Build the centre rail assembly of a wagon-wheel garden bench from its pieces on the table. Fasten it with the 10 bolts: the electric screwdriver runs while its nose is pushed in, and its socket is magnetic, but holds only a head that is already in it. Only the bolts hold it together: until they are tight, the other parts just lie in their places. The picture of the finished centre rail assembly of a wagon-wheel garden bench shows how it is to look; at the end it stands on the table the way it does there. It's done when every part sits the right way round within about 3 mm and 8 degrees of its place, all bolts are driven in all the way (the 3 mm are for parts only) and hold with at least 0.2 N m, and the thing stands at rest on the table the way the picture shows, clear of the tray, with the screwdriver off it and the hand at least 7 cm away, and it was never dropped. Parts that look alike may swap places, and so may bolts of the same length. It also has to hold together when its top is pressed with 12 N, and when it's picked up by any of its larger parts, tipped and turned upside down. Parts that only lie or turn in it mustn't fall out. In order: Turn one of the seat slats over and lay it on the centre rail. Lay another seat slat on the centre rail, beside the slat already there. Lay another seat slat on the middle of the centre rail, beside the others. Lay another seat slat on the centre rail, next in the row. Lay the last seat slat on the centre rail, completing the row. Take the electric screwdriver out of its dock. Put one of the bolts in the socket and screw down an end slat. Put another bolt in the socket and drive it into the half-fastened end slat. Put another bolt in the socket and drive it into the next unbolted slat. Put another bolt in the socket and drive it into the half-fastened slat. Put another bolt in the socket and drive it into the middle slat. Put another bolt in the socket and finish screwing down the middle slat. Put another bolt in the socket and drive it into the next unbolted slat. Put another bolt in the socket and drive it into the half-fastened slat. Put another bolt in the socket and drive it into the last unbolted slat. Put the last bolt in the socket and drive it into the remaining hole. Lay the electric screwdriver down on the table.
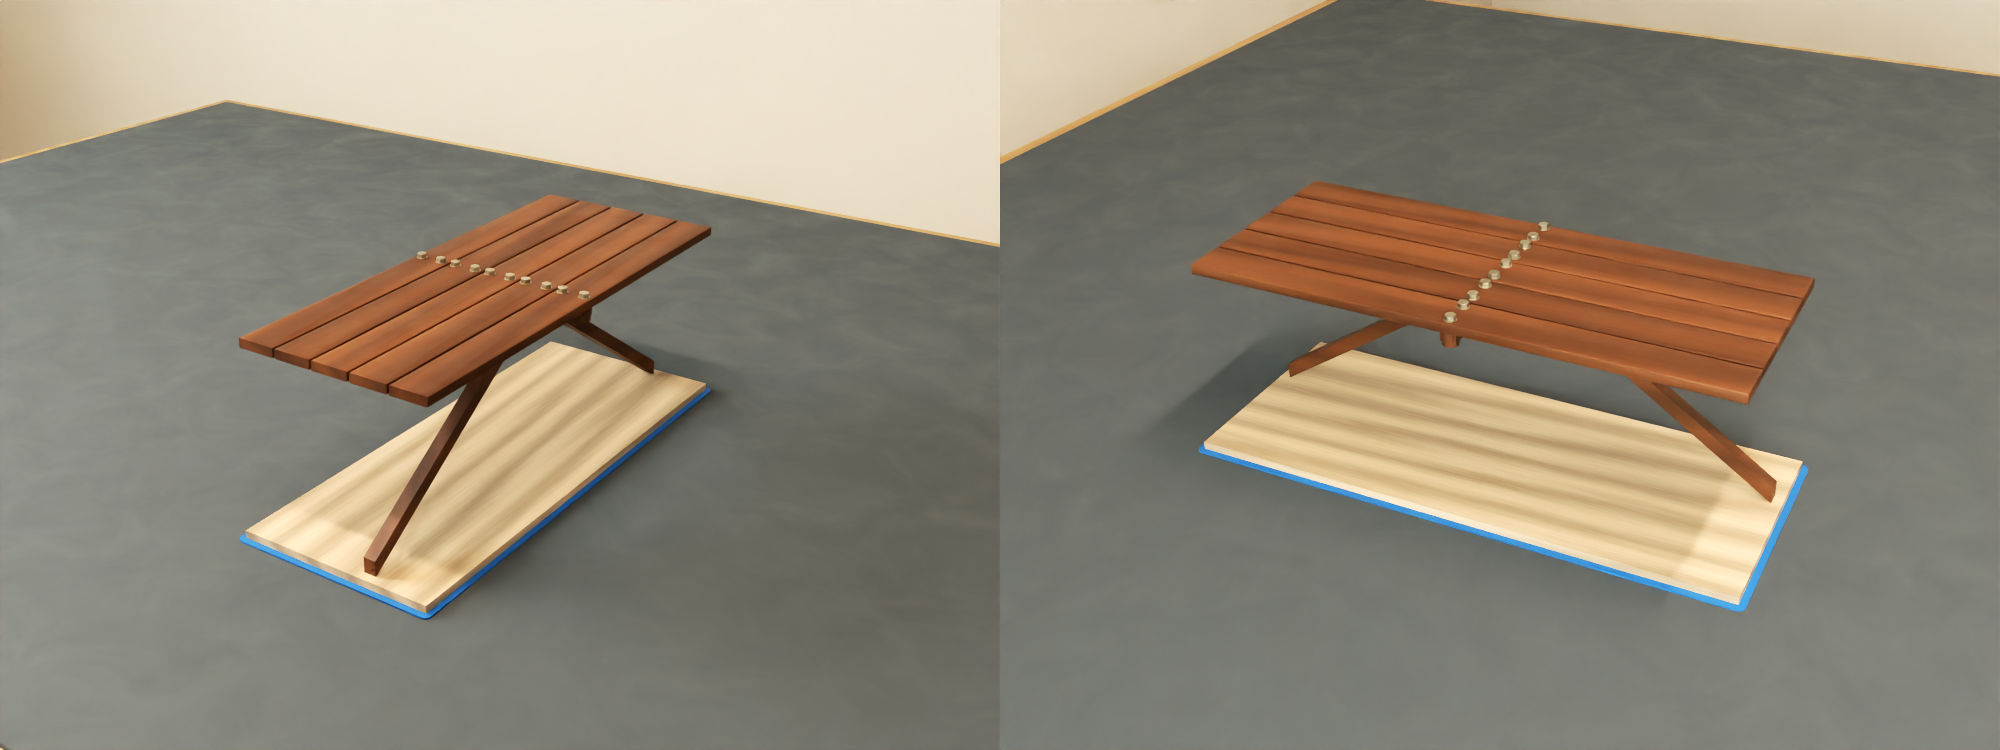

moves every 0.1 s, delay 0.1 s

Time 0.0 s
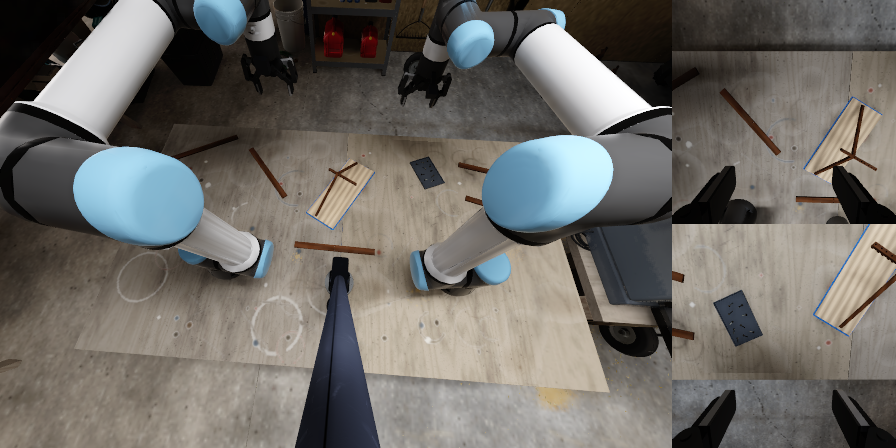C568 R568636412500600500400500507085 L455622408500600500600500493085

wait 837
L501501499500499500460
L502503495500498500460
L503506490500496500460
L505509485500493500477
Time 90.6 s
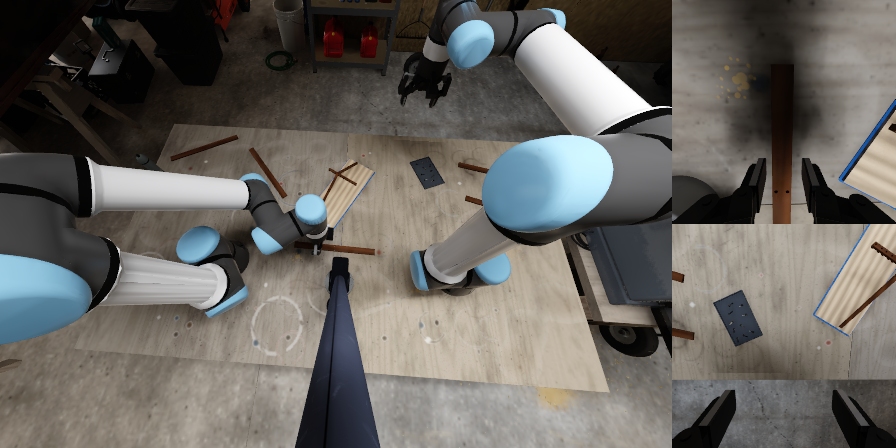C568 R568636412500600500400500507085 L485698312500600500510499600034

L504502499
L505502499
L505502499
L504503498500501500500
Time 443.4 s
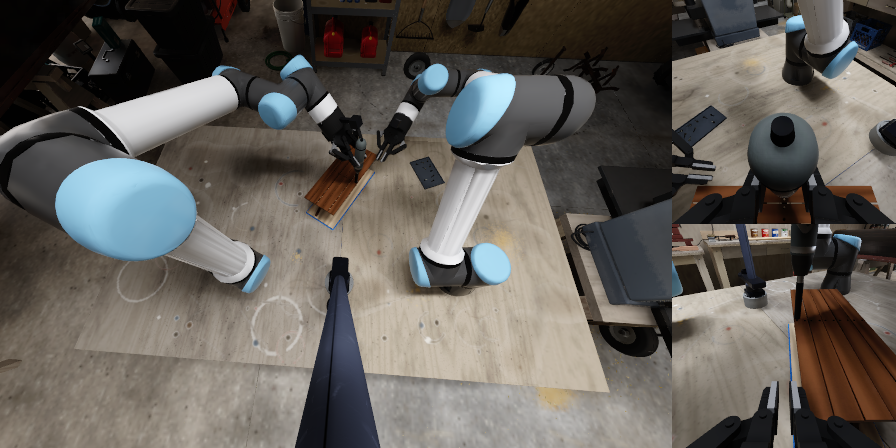C568 R544676390451549428417500556010 L519645364560568459444500417031

hold
L500504500
hold
hold
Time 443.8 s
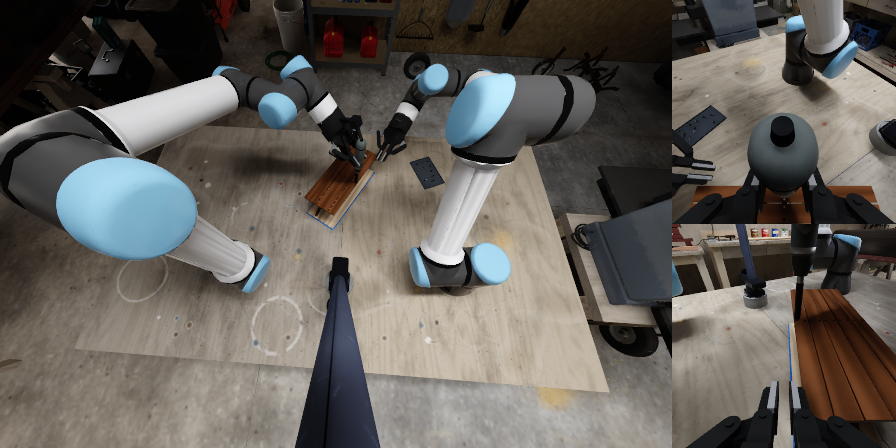C568 R544676390451549428417500556010 L519645364560568459444500417031

hold
hold
hold
L500504500
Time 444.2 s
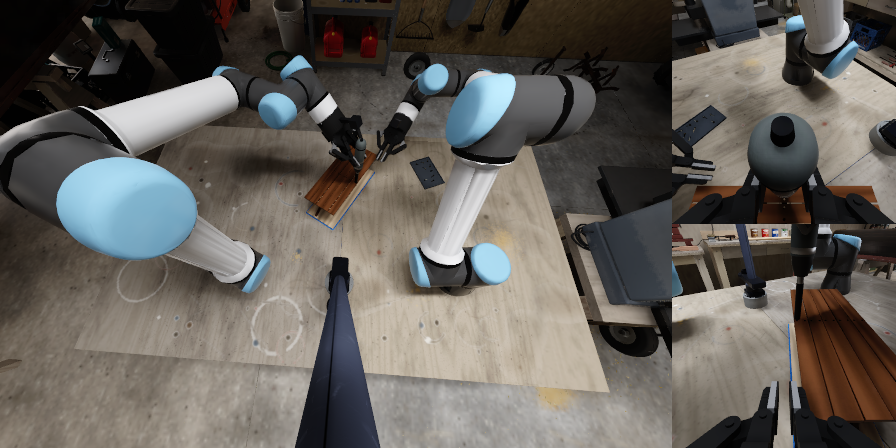C568 R544676390451549428417500556010 L519645364560568459444500417031

hold
hold
hold
hold
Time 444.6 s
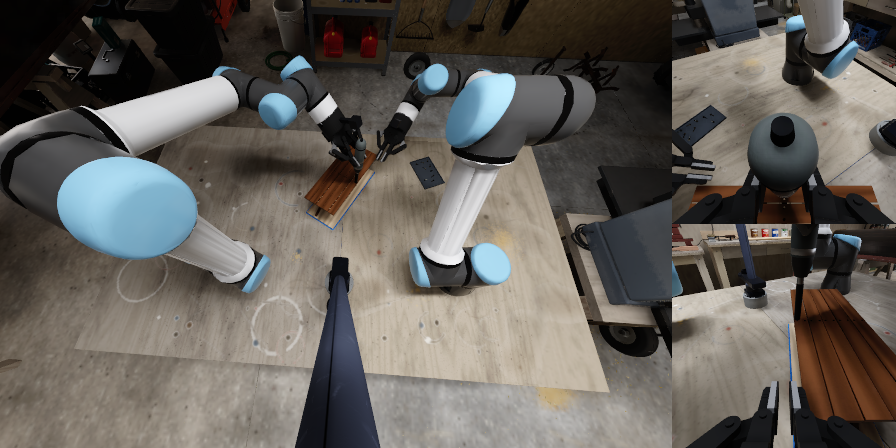C568 R544676390451549428417500556010 L519645364560568459444500417031

L500504499
L500504499501500500500
hold
hold
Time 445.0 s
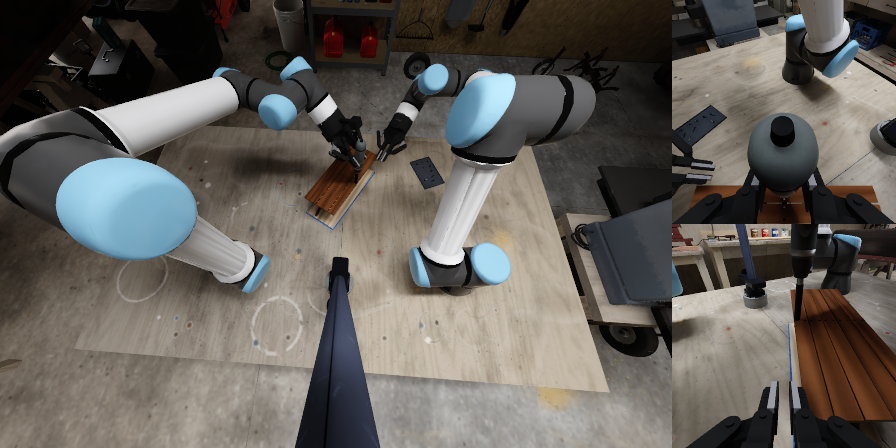C568 R544676390451549428417500556010 L519646364561568459444500417031

hold
hold
L500504500
hold
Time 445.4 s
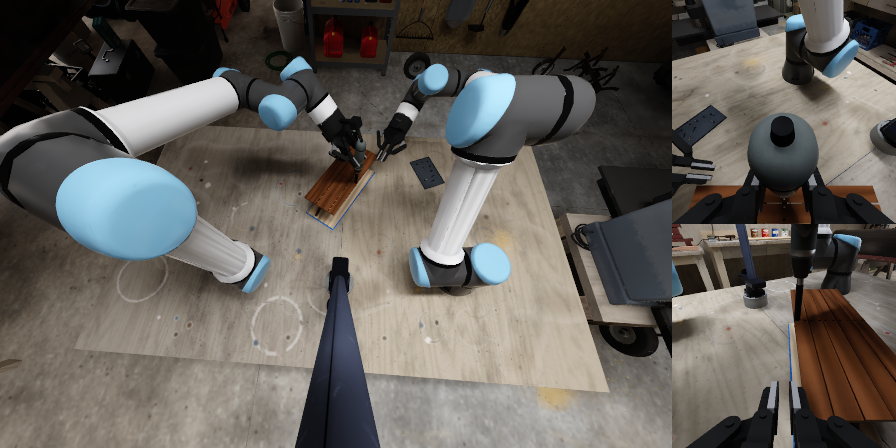C568 R544676390451549428417500556010 L519646364561568459444500417031

hold
hold
hold
hold
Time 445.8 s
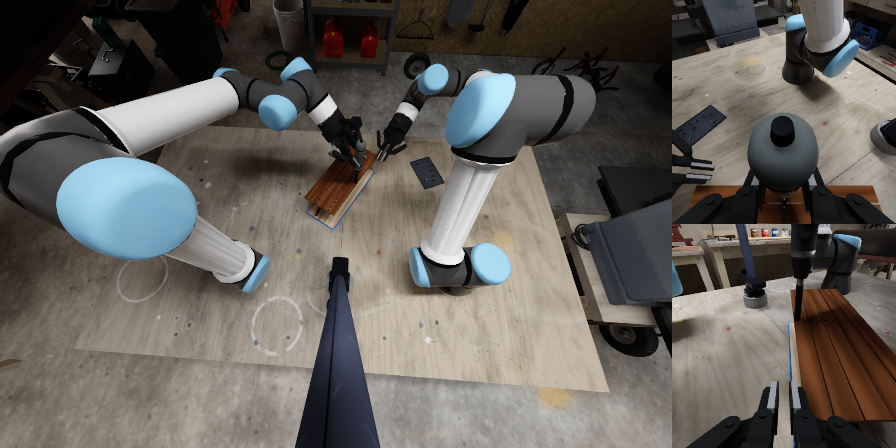C568 R544676390451549428417500556010 L519646364561568459444500417031

hold
L500504500
hold
hold
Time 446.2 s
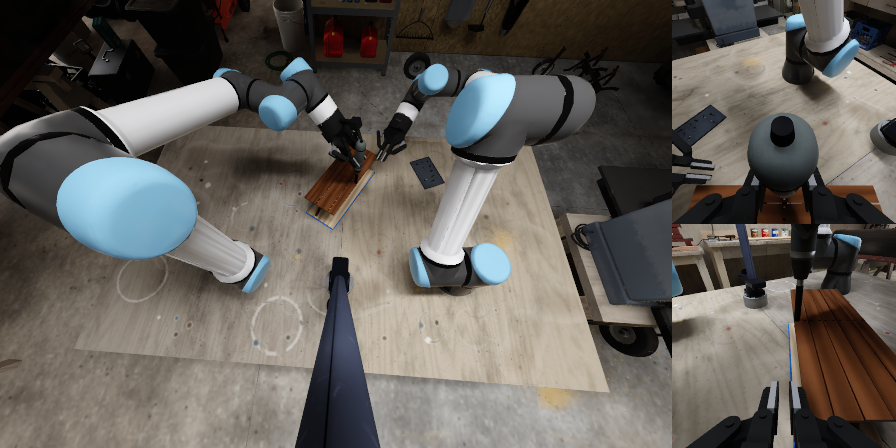C568 R544676390451549428417500556010 L519646364561568459444500417031

hold
hold
hold
hold
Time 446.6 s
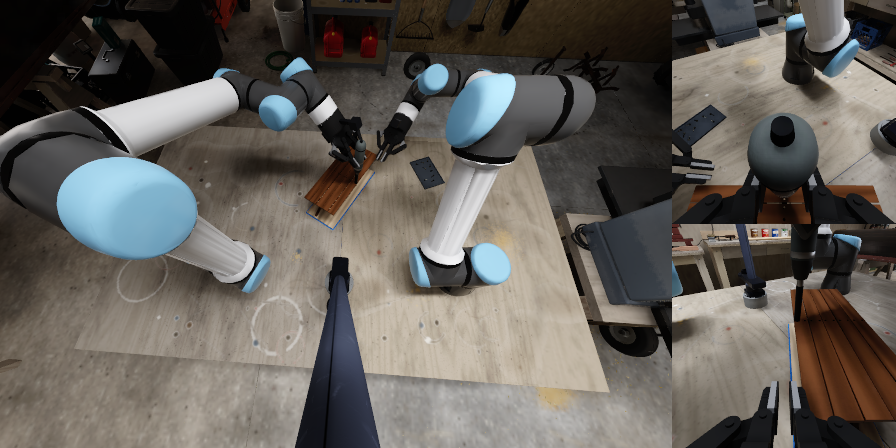C568 R544676390451549428417500556010 L519646364561568459444500417031

L500504500
hold
hold
hold
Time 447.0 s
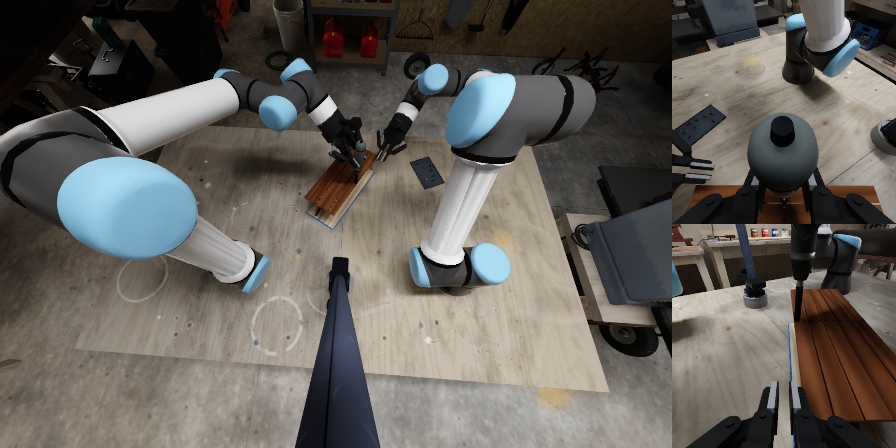C568 R544676390451549428417500556010 L519646364561568459444500417031

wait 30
R500499500
R501498500
R501496499
R499496498
R497496498
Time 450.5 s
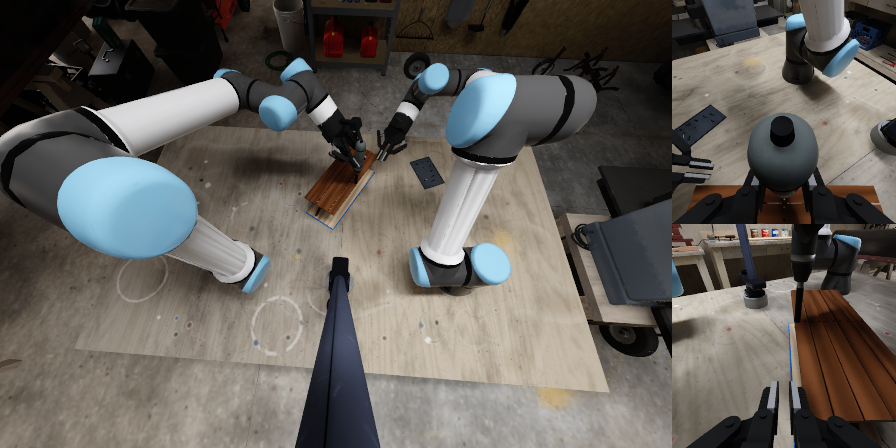C568 R544675390451549428417500556010 L519646364561568459444500417031

R497496499
R496497499
R495498500
R494499500
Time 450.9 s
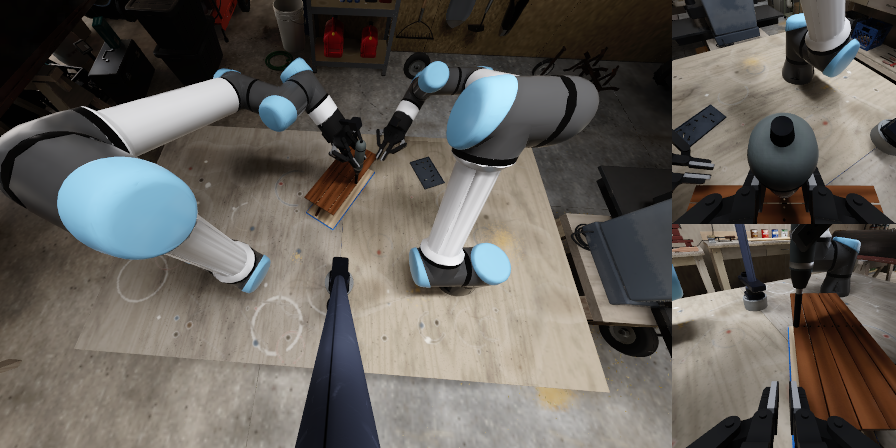C568 R542674389451549428417500556010 L519646364561568459444500417031

R494500500
R494500500
R494500500
R494500500
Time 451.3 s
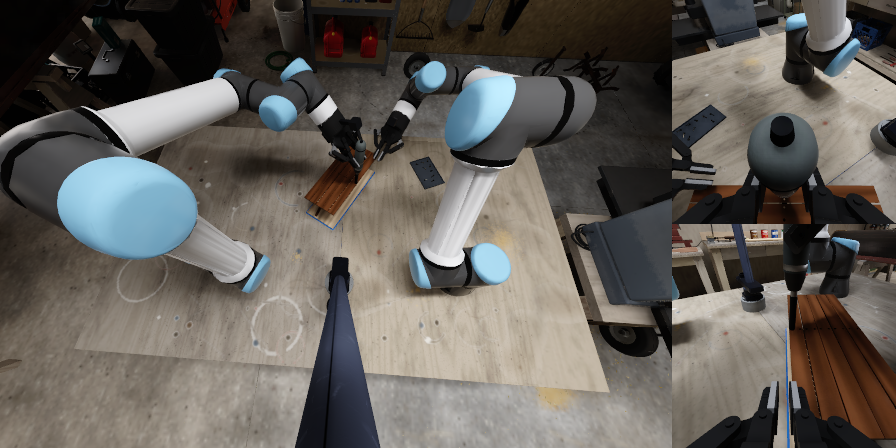C568 R540673389451549428417500556010 L519646364561568459444500417031

R495500500
R495500500
R494500500
R494501500
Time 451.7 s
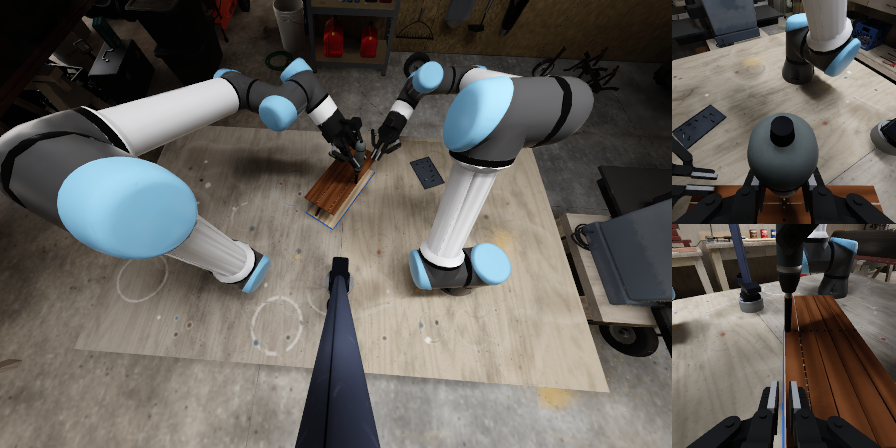C568 R537673389451549428417500556010 L519646364561568459444500417031

R495501500
R495502500
R496502500
R499503500
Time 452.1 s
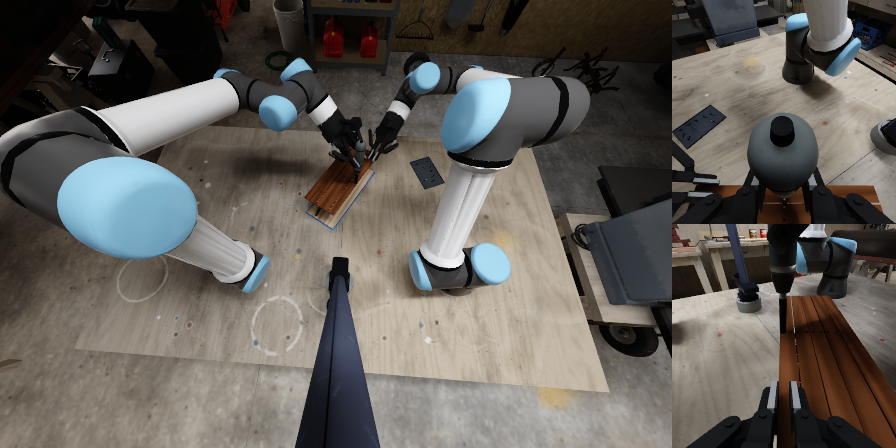C568 R535674389451549428417500556010 L519646364561568459444500417031

R500503500
R500503500
R500503500
R500500500 L500499500500500500500
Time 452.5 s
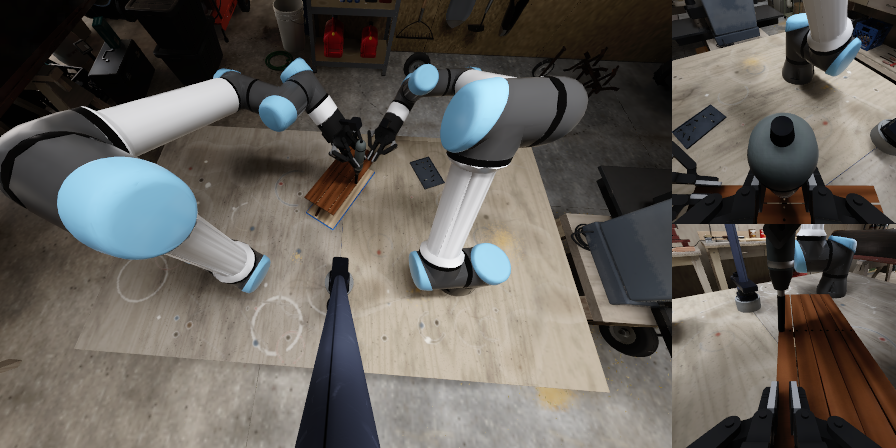C568 R535675389451549428417500556010 L519646364561568459444500417031

hold
hold
hold
L500502500
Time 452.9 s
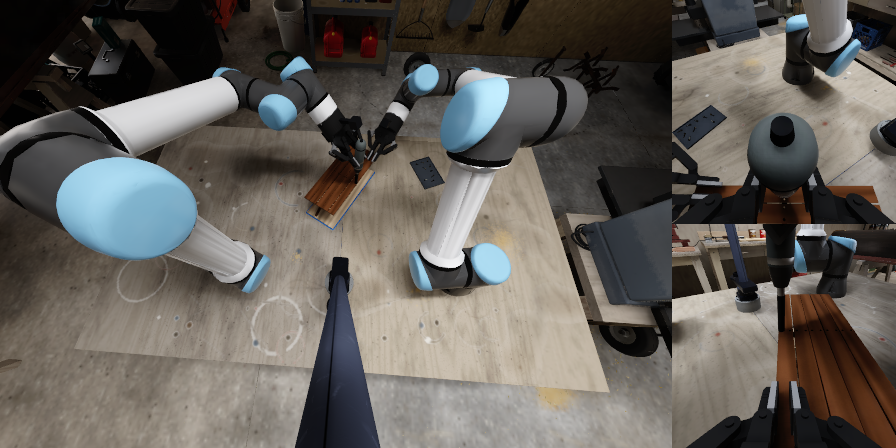C568 R535675389451549428417500556010 L519646364561568459444500417031

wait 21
R500501500
R500502500
L500500500
L500497500
L500495500
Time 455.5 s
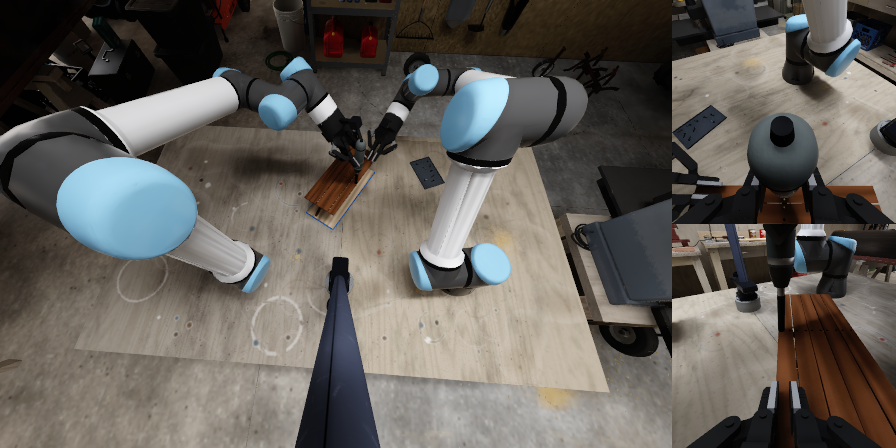C568 R535675389451549428417500556010 L519646364561568459444500417031

L500491500
L500490500
L500492500
R502498503 L500495500
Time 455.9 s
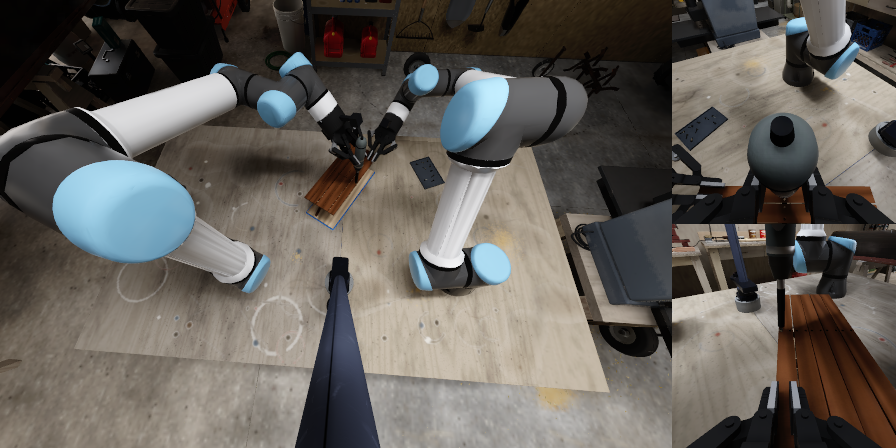C568 R535675389451549428417500556010 L519643364561568459444500417031

R504493506
R506488509
R509486512
R515487513502501497500
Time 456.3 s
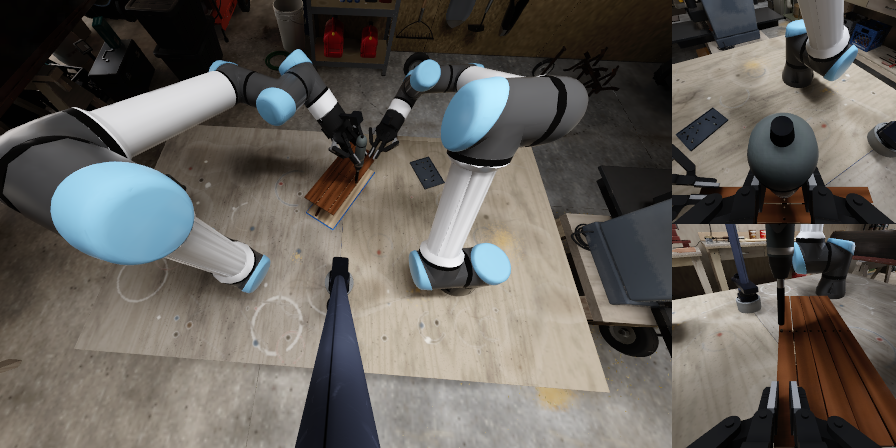C568 R537671392451549428417500556010 L519642363561568459444500417031

R520491510505503494500
R523498505507504491500
R525507500509505489500
R526511496511506487500
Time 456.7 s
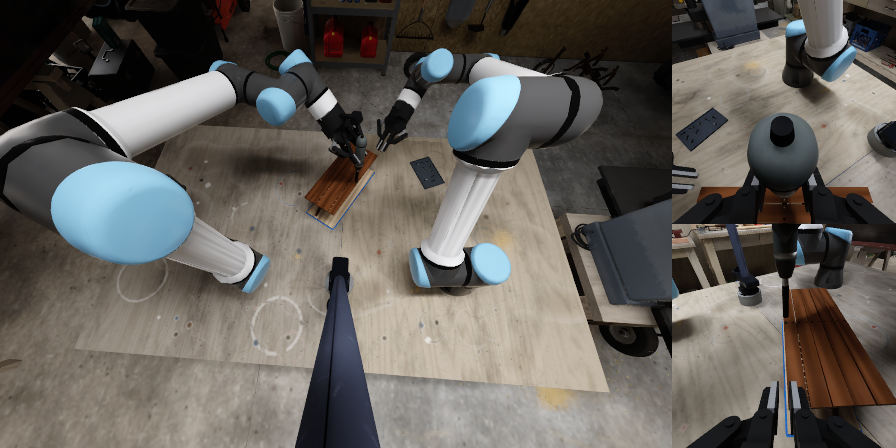C568 R545669396453557433420503560010 L519642364561568459444500417031

R527512495512506486500
R527512495512506486500
R527512496512506486500
R527512496512506486500
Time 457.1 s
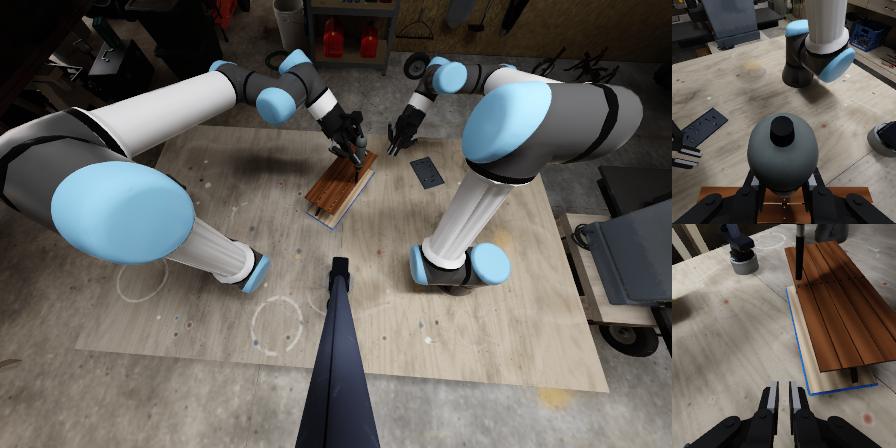C568 R558674394461577449428508568010 L519642363561568459444500417031

R527512495512506486500
R527512495512506486500
R527512496512506486500
R527512496512506486500
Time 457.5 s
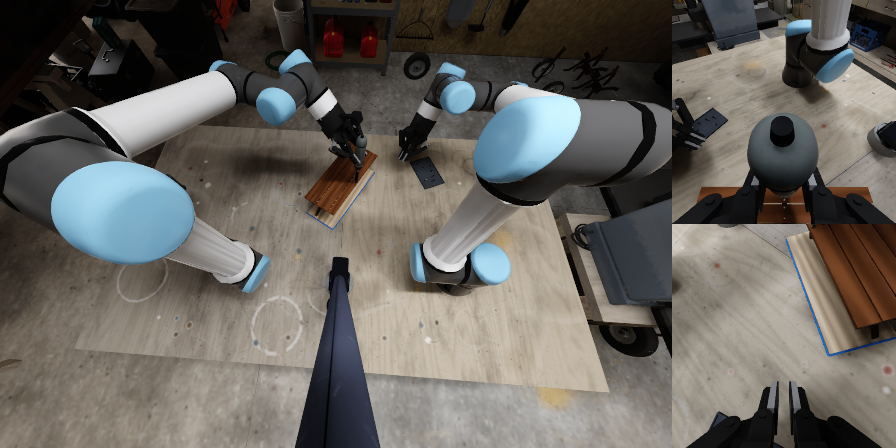C568 R568679392472589464435510575010 L519642364561568459444500417031

R527512495512506486500
R528512495512506485500
R527511496512506486500
R527511496512506486500
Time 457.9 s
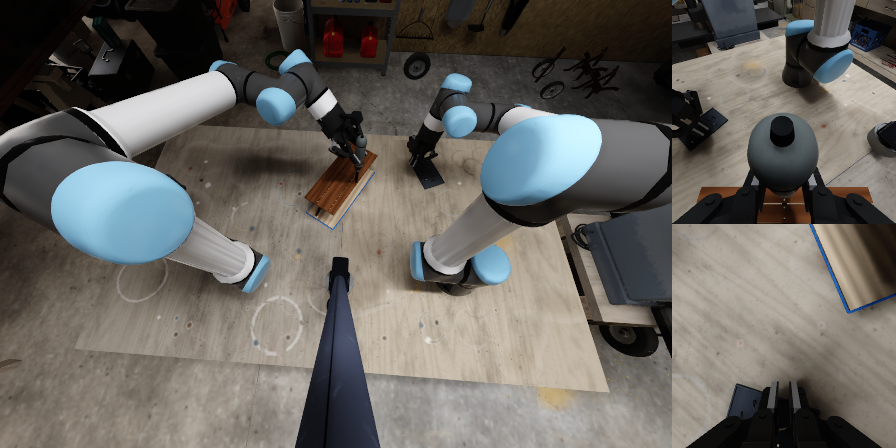C568 R581685390491598484446509583010 L519642364561568459444500417031

R528512495511506486500
R527511495511506486500
R526511496511506486500
R523512496510505487500
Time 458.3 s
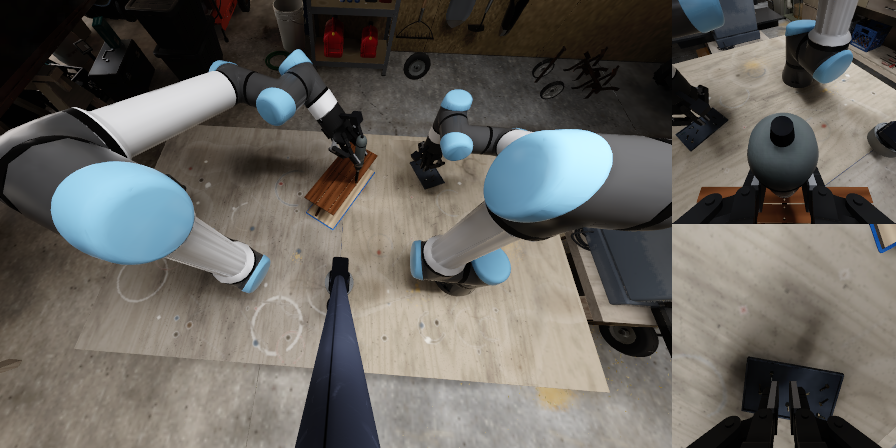C568 R593689388509600500455504589010 L519642363561568459444500417031

R519515497508504490500
R512519498506502493500
R505521498
R500518499
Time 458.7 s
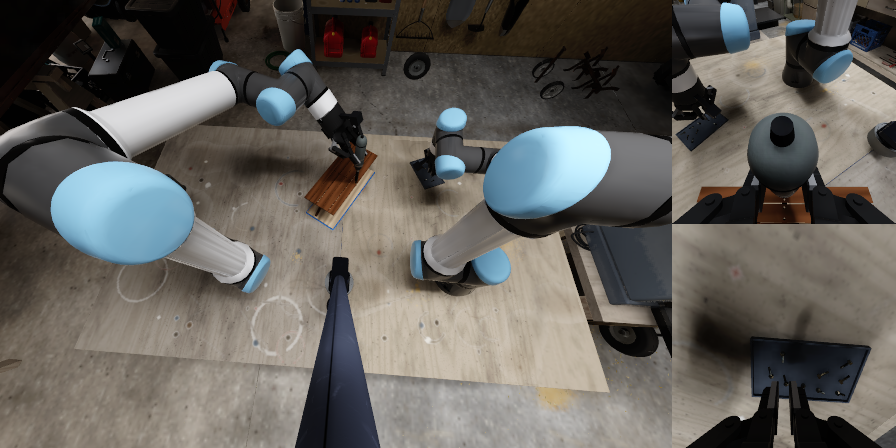C568 R600696387521597509460501592010 L519642363561568459444500417031

R499513500
R500507500
hold
R500500500
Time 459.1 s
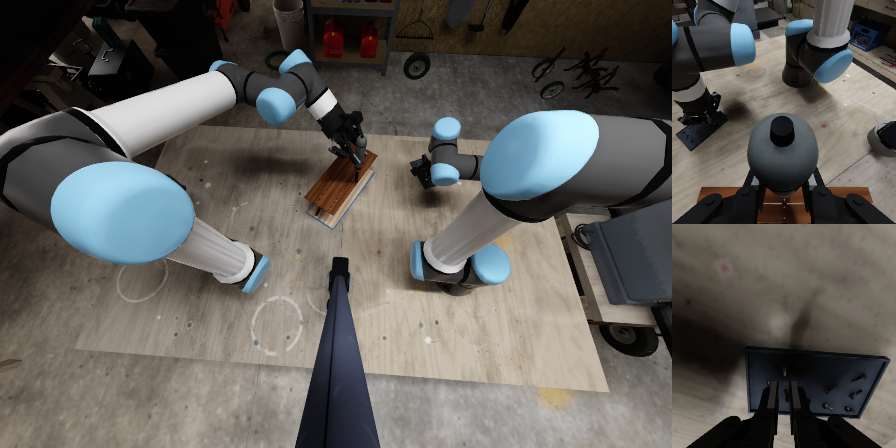C568 R600701387522597509460501591010 L519642363561568459444500417031

hold
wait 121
R500501500500501500500
R500503500
R500505500500501500500
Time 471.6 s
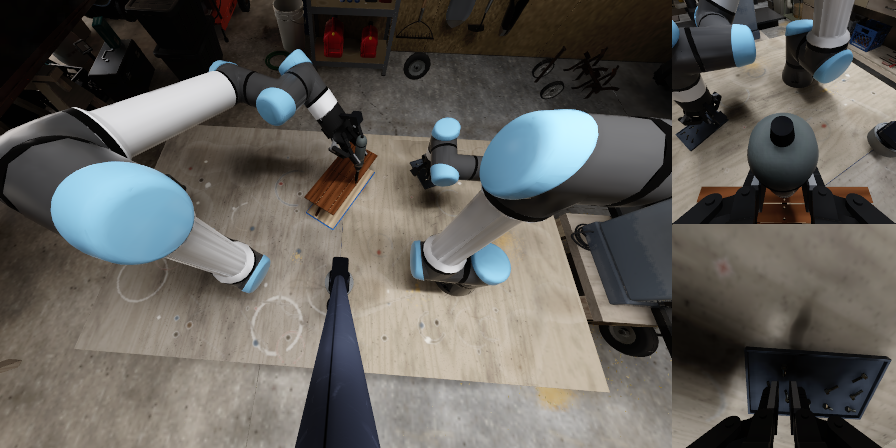C568 R600702387522597509460501592010 L519642363561568459444500417031

R499506500500502500500
R499506500
R500506500
R501505500
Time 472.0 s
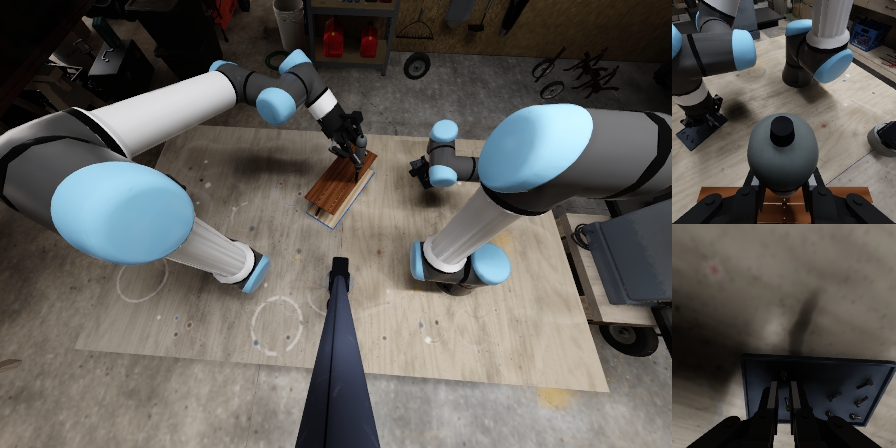C568 R600704387522597508462501593010 L519642363561568459444500417031

R500504500
hold
R500500500500500500490
hold
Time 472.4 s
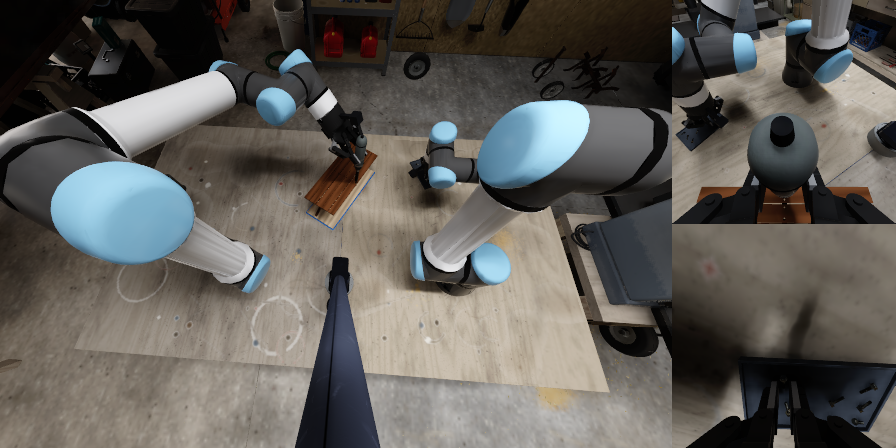C568 R600705387522597508462501593010 L519642363561568459444500417031

hold
hold
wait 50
R500499500 L500498500
R500494500 L500496500
